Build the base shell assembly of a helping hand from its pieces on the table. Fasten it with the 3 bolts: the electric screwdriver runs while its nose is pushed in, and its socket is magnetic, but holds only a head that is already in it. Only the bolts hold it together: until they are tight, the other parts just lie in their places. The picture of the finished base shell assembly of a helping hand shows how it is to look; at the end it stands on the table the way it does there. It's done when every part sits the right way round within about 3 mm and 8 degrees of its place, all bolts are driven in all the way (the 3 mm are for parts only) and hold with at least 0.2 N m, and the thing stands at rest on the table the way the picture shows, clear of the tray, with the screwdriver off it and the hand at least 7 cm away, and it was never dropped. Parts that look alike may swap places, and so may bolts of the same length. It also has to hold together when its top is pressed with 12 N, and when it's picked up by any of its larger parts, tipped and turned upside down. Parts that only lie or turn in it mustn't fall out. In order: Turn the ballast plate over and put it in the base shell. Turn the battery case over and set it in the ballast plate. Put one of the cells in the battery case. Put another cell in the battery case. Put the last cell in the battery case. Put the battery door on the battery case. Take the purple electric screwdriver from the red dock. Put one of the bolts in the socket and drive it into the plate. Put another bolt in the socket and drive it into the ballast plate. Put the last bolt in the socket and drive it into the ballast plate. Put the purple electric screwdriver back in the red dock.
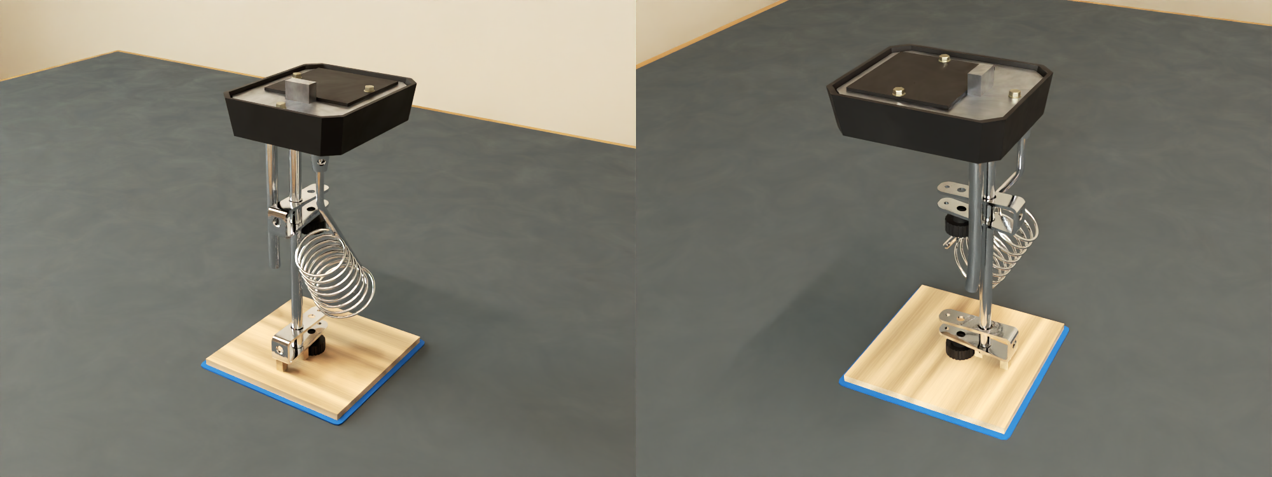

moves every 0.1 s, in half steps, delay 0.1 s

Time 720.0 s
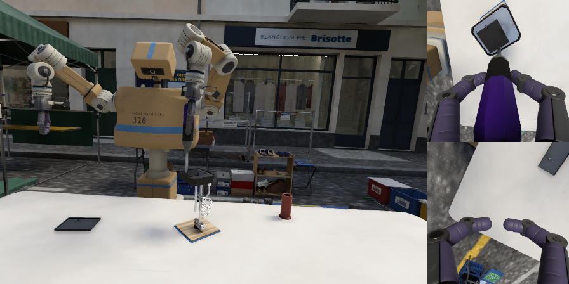C508 R338530456500600501547501412014t500484630i500515631e309449500 L481515423490599499514500401027t500523646i500480645e508449475

L503506505t500473488
hold
hold
hold
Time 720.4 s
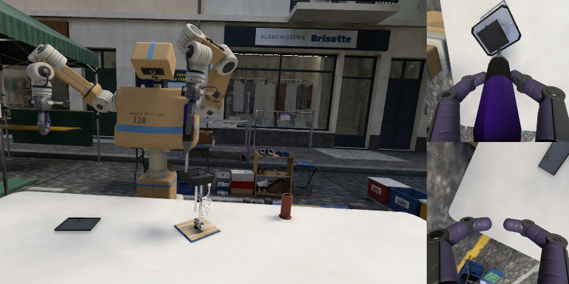C508 R338530456501600501547501412014t500484630i500515631e309449500 L482515424490599499514500401027t500523646i500480645e508449475

Lt500474489
hold
hold
Lt500473488
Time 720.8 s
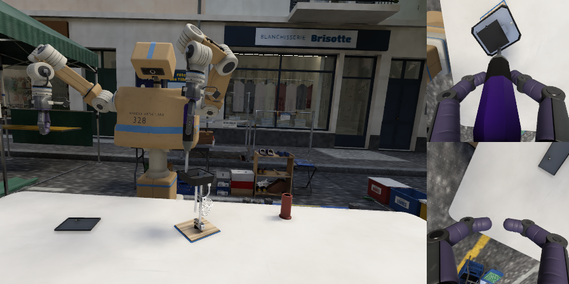C508 R338530456500600501547501412014t500484630i500515631e309449500 L482515424490599498514500401027t500523646i500480645e509449475

Lt500474488
hold
hold
hold
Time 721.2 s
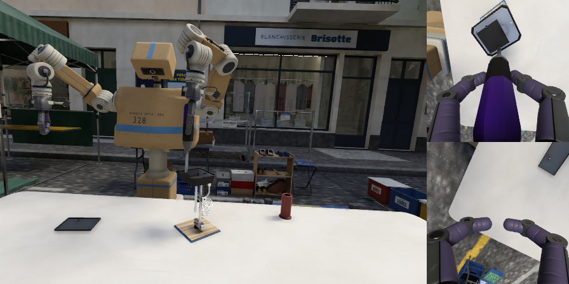C508 R338530456500600501547501412014t500484630i500515631e309449500 L482515424490599499514500401027t500523645i500480645e508449475

hold
L501506504
hold
hold
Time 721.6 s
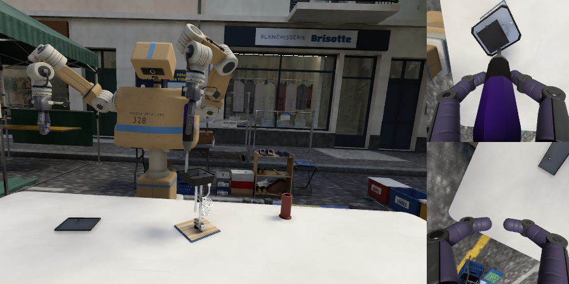C508 R338530456501600501547501412014t500484630i500515631e309449500 L482515423490599499514500401027t500523645i500480645e508449475

hold
hold
hold
hold
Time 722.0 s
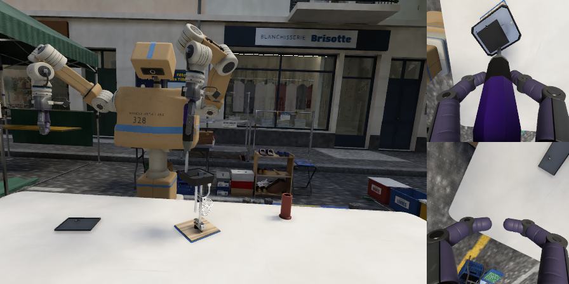C508 R338530456501600501547501412014t500484630i500515631e309449500 L482515423490599499514500401027t500523645i500480645e508449475

hold
hold
hold
hold
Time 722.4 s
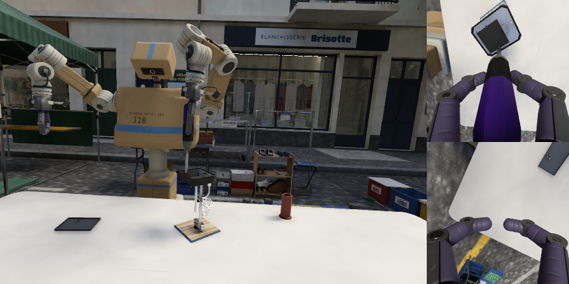C508 R338530456500600501547501412014t500484630i500515631e309449500 L482515423490599499514500401027t500523645i500479645e508449475

hold
hold
hold
hold
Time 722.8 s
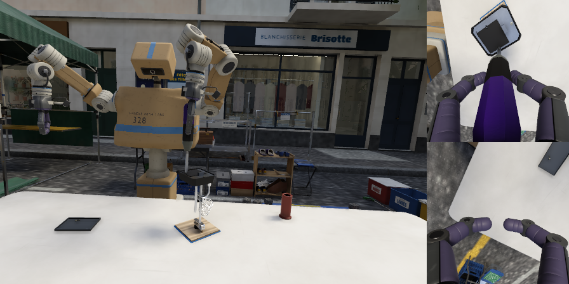C508 R338530456500600501547501412014t500484630i500515631e309449500 L482515423490599499514500401027t500523645i500479645e508449475

hold
hold
hold
hold
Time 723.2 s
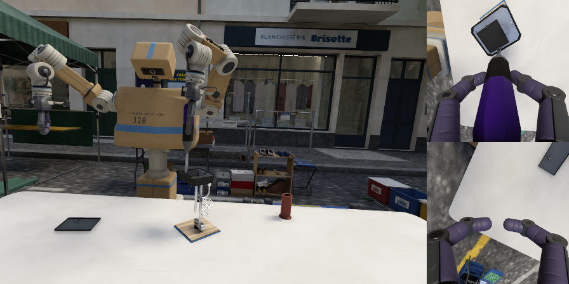C508 R338530456500600501547501412014t500484630i500515631e309449500 L482515423490599499514500401027t500523645i500479645e508449475

hold
hold
hold
hold
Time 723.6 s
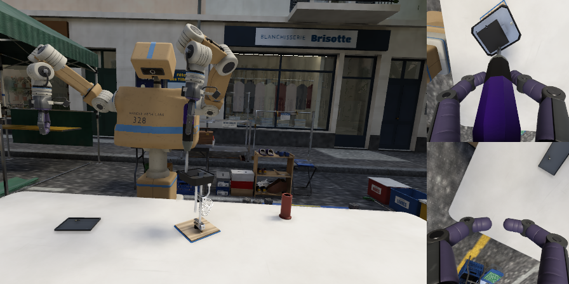C508 R338530456501600501547501412014t500484630i500515631e309449500 L482515423490599499514500401027t500523645i500479645e508449475

hold
hold
hold
hold
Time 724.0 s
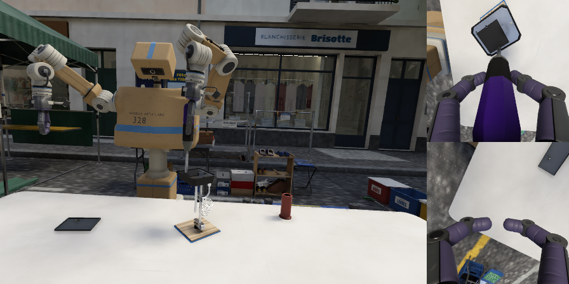C508 R338530456501600501547501412014t500484630i500515631e309449500 L481515423490599498514500401027t500523645i500479645e508449475

hold
hold
hold
hold
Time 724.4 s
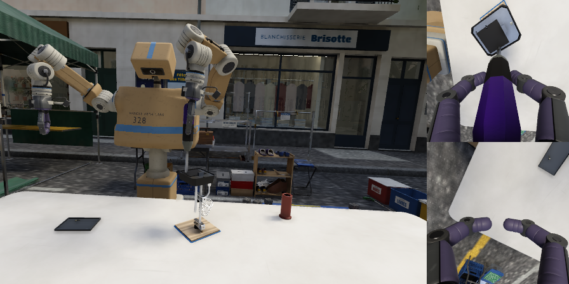C508 R338530456500600501547501412014t500484630i500515631e309449500 L482515423490599499514500401027t500523645i500479645e508449475

hold
hold
hold
hold
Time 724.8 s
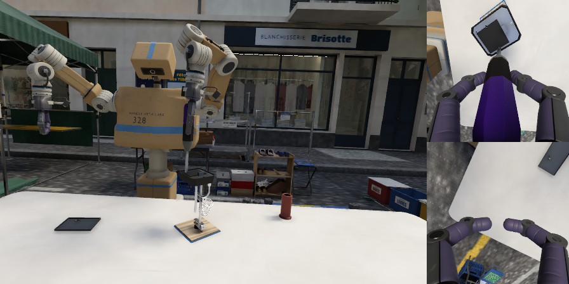C508 R338530456500600501547501412014t500484630i500515631e309449500 L482515423490599498514500401027t500523645i500479645e508449475

hold
hold
hold
hold
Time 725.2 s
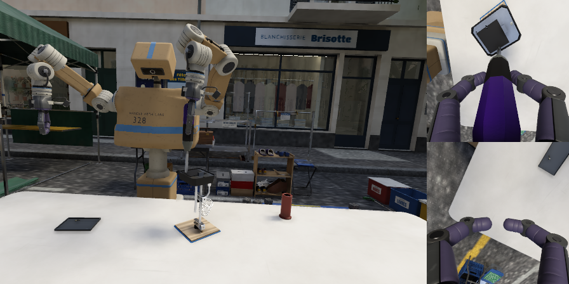C508 R338530456501600501547501412014t500484630i500515631e309449500 L482515423490599498514500401027t500523645i500479645e508449475

hold
hold
hold
hold
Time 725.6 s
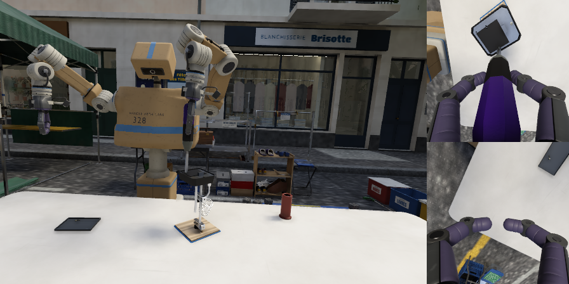C508 R338530456500600501547501412014t500484630i500515631e309449500 L482515423490599498514500401027t500523645i500479645e508449475

hold
hold
hold
hold
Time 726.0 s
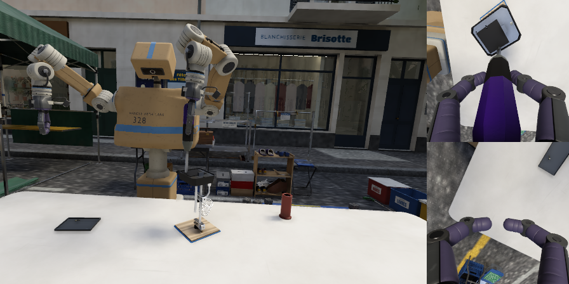C508 R338530455500600501547501412014t500484630i500515631e309449500 L482515423490599499514500401027t500523645i500479645e508449475

hold
hold
hold
hold
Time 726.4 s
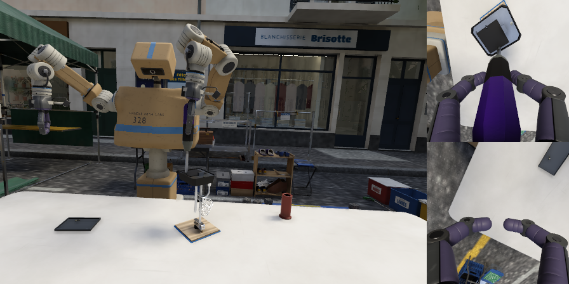C508 R338530456500600501547501412014t500484630i500515631e309449500 L482515423490599498514500401027t500523645i500479645e508449475

hold
hold
hold
Lt500474489
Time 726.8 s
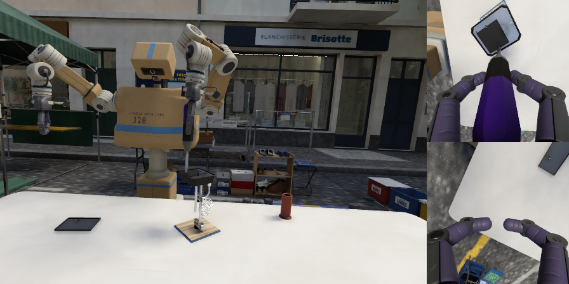C508 R338530456500600501547501412014t500484630i500515631e309449500 L482515423490599498514500401027t500523645i500479645e508449475

hold
hold
hold
hold
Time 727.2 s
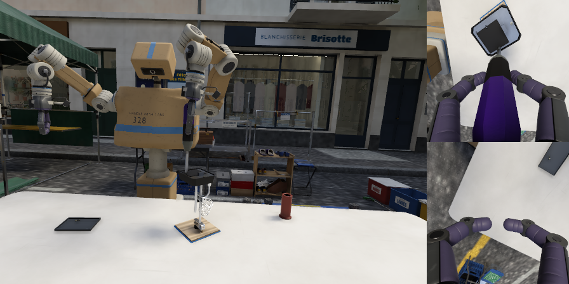C508 R338530456500600501547501412014t500484630i500515631e309449500 L482515423490599498514500401027t500523645i500479645e508449475

hold
hold
hold
hold
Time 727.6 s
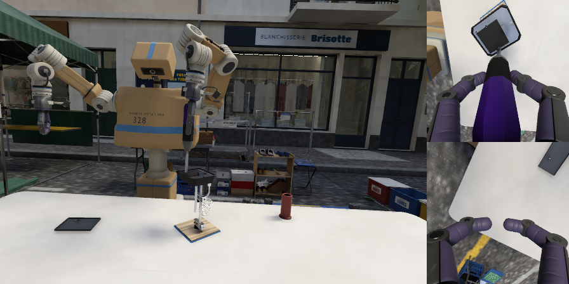C508 R338530456500600501547501412014t500484630i500515631e309449500 L482515423490599498514500401027t500523645i500479645e508449475

hold
hold
hold
hold
